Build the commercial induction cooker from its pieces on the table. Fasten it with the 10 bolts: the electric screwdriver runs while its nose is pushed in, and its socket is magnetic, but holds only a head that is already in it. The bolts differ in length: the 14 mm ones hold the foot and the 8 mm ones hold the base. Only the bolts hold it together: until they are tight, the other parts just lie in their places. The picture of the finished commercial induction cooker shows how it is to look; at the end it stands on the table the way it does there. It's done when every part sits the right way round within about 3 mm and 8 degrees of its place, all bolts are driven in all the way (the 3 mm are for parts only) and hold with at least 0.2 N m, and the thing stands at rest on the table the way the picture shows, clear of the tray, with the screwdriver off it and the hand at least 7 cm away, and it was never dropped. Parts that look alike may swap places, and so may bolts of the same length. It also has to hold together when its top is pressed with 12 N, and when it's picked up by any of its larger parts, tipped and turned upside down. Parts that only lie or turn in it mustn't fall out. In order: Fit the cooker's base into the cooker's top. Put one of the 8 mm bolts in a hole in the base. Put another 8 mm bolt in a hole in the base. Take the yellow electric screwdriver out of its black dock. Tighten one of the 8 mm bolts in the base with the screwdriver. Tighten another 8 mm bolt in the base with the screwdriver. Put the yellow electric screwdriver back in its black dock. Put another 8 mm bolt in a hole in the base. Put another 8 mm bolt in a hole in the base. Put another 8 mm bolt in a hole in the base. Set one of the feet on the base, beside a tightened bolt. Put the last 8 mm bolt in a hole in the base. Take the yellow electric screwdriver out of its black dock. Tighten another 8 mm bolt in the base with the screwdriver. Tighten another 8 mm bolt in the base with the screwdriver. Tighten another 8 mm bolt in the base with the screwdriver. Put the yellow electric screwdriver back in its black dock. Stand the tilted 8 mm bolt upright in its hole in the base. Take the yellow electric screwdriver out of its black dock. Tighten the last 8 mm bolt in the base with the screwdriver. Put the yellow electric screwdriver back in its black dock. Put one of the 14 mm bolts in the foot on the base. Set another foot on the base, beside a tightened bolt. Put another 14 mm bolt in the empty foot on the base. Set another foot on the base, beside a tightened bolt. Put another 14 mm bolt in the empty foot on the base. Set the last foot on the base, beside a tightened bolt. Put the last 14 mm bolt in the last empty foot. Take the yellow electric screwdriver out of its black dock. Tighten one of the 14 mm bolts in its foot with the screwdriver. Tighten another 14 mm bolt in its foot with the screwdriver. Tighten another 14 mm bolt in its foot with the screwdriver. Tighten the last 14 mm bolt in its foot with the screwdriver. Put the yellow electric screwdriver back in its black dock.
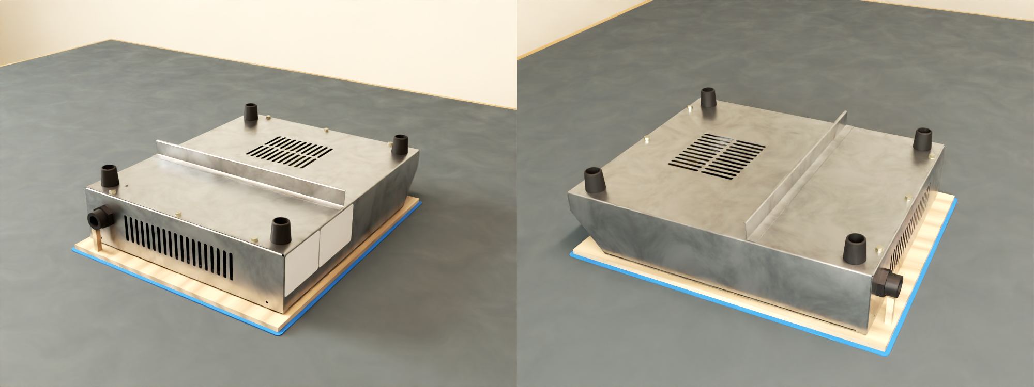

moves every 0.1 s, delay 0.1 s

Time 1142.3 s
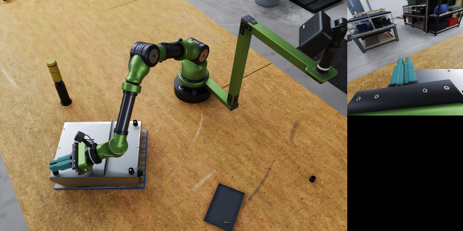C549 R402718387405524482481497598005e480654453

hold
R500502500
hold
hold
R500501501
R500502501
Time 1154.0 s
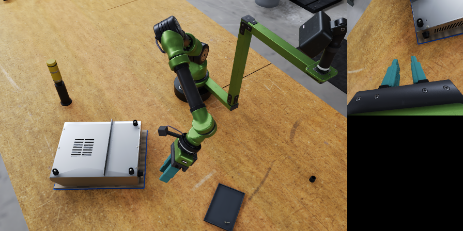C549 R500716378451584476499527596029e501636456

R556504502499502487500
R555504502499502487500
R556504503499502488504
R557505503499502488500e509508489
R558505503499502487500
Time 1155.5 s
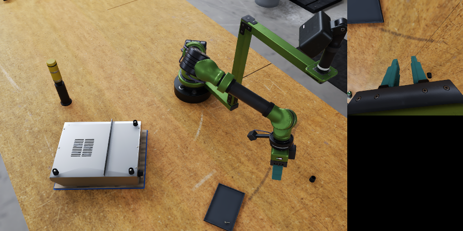C549 R593727386514597479531516594030e522654437

R553509507502502485500e516522489
R551510507502503486500
R545511506502503488500
R538511504502502489500
R526512502501501492500
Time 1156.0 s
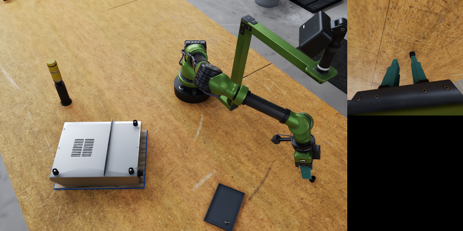C549 R618732390534592481537505593030e530663433

R515513501501501495500
R507511501e501511497
R502508500
R499504499
hold
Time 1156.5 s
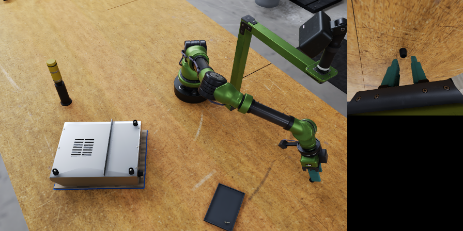C549 R626738391542589483539500592030e533669431

hold
hold
R500500500
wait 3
R500501500
R500503500
R500505500
R500507500
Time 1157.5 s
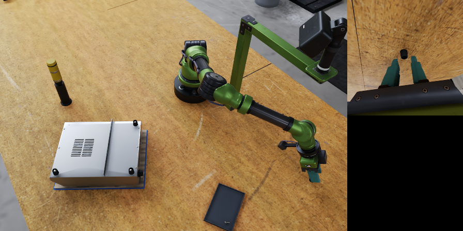C549 R626739390542589482539500592030e533670431

R501508500
R501506500
R500504500
hold
hold
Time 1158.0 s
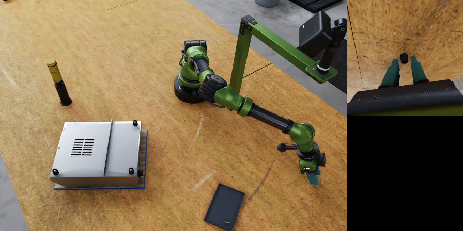C549 R626742390542589482539500592030e533671431

R500500501500500500470
hold
hold
hold
hold
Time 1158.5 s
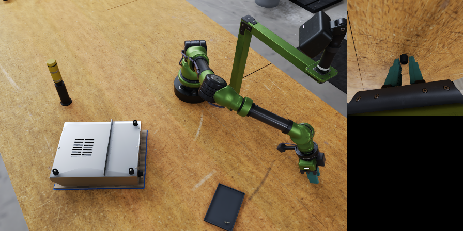C549 R626742391542589482539500592016e533671431

hold
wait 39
R500498499
R500497499
R501494500
R500492500
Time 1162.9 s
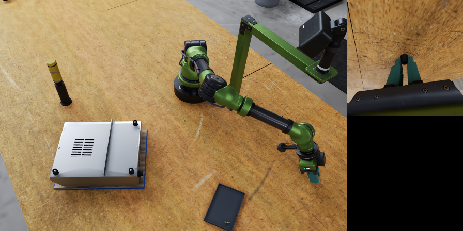C549 R626741390542589483539500592016e533671431

R497490499
R492490499
R484491500
R476492499
R467491499
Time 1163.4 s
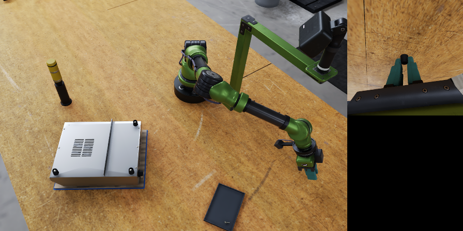C549 R621736390542589482539500592016e530667432

R460491500e462491504
R454490500
R450490500
R448489501500501500500
R447489502e456491517
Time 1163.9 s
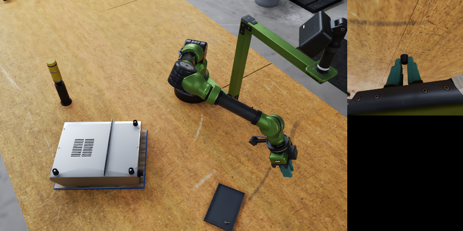C549 R597731390542589482539500592016e509661435

R447490502
R447491503
R448491503
R449492504501501501500e464498525
R449493504
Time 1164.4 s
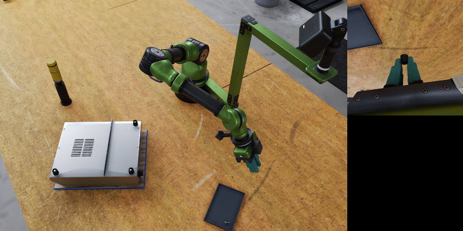C549 R566725391541589481541500591016e482657449

R450493504
R449493506
R448494507500501500500
R448494508e473503532
R448493509501501500500
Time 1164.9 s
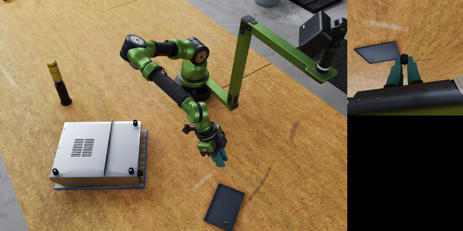C549 R540722394541589481542500591016e469656462

R448493509
R447494509500501501500
R447495510
R447495511500501500500e486505530
R448495512
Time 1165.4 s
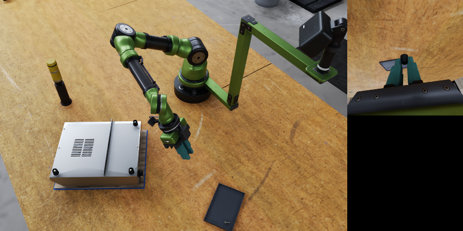C549 R509718400541589480543500590016e457658483

R449495512501501500500
R450496513501502501500
R449498514500502501500e494504523
R449499514
R450499514500501500500
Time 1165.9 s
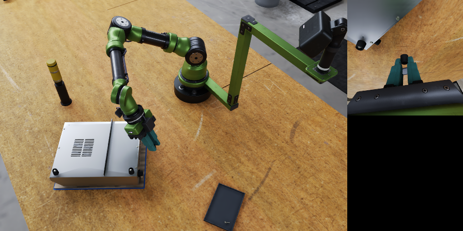C549 R481716407540589480545500589016e453660496

R450499515500502500500
R450499516
R451500518500502501500e498504512
R451500519500502501500
R450501520500502501500
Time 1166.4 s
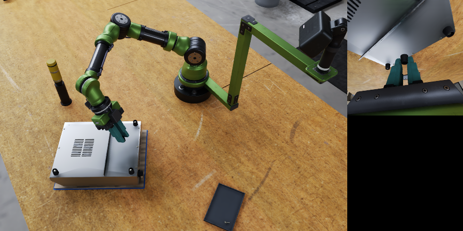C549 R454716416539589478548500587016e451661504

R451501520
R451502520500502500500
R451502521500502500500e496509499
R452504521500502501500
R453506521500503501500
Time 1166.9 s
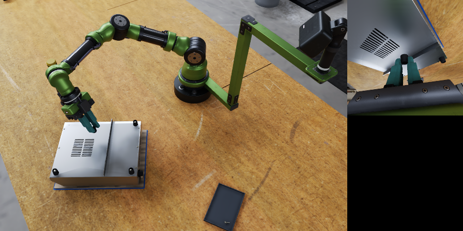C549 R429716426539589477551501586016e451664505

R455506521
R458507521499502500500
R465508519499502501500
R473508515500502501500
R483509509
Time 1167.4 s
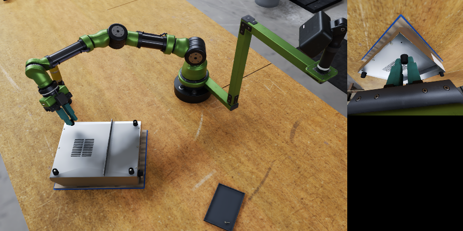C549 R406720438537589474555502584016e449671497

R491510505
R496509503
R498507502
hold
R500501500
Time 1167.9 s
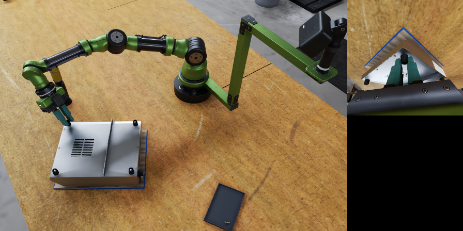C549 R403724439537589474555502583016e448673496

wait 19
R500501500
R500502500
hold
R500501499
hold
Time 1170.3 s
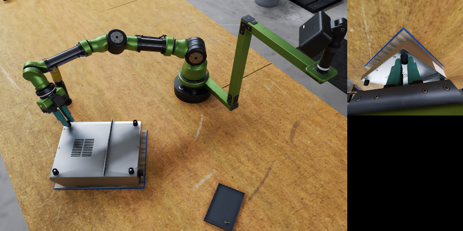C549 R403725439537589474555502583016e448674496

R500501500
hold
hold
hold
R500501500
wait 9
R500500501
hold
hold
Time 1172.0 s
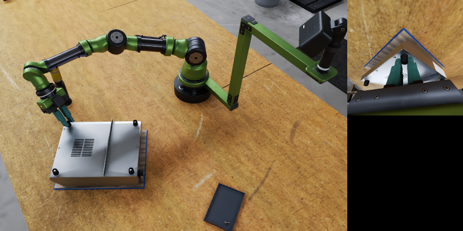C549 R403725439537589474555502583016e448674496

hold
hold
hold
hold
hold
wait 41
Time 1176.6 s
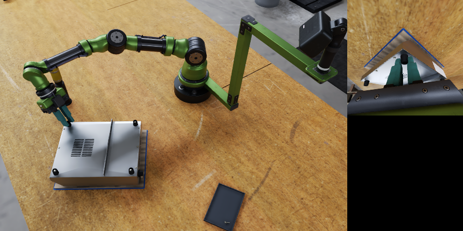C549 R403725439537589474555502583016e448674496

hold
hold
hold
hold
hold
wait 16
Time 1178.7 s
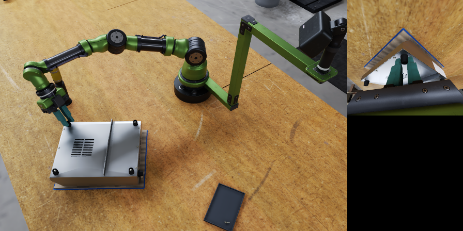C549 R403725439537589474555502583016e448674496

hold
hold
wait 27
R500500500500500500515
R500500500500500500509
hold
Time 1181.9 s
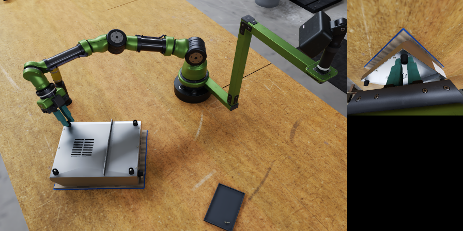C549 R403725439537589474555502583017e448674496

hold
hold
hold
hold
R500498500
R500496500
